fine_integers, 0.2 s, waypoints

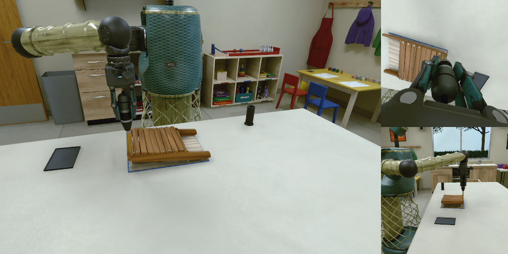R 769 -146 230, 0 1 -100, 18 -98 -1, 35. Base. Camera 1463 4 517, -89 8 -45, 8 100 2
76889,-14581,22988,-31181,-2824,-43,3523,0,0,0

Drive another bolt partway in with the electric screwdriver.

77047,-14610,22949,-31290,-2806,-60,2532,2,0,0
